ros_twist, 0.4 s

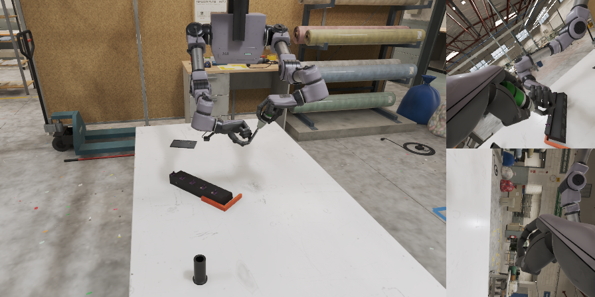R 648 0 270, 55 66 -51, -65 72 23, 0, tips 16 40 109, 21 51 110, 5 44 66, -12 41 59, -27 39 54. L 651 54 384, -7 -47 -88, 7 88 -47, 29, tips 15 -24 124, 22 -68 125, 5 -68 126, -12 -43 56, -28 -40 51. Base. Camera 1800 -199 831, -89 7 -45, 7 100 2

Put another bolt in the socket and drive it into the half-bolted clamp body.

right_twist: {linear: {x: 0.000, y: 0.004, z: 0.006}, angular: {x: 0.00, y: 0.00, z: 0.00}}
right_gripper: {position: 0.001}
right_thumb: {thumb_x: 0.000, thumb_y: 0.000, thumb_z: 0.000}
right_index: {index_x: 0.000, index_y: 0.000, index_z: 0.000}
right_middle: {middle_x: 0.000, middle_y: 0.000, middle_z: 0.000}
right_ring: {ring_x: 0.000, ring_y: 0.000, ring_z: 0.000}
right_little: {little_x: 0.000, little_y: 0.000, little_z: 0.000}
left_twist: {linear: {x: 0.000, y: 0.000, z: 0.000}, angular: {x: 0.00, y: 0.00, z: 0.00}}
left_gripper: {position: 0.014}
left_thumb: {thumb_x: 0.001, thumb_y: -0.008, thumb_z: -0.005}
left_index: {index_x: 0.000, index_y: 0.007, index_z: -0.002}
left_middle: {middle_x: 0.000, middle_y: 0.005, middle_z: -0.002}
left_ring: {ring_x: 0.000, ring_y: 0.000, ring_z: 0.000}
left_little: {little_x: 0.000, little_y: 0.000, little_z: 0.000}
cmd_vel: {linear: {x: 0.000, y: 0.000}, angular: {z: 0.000}}
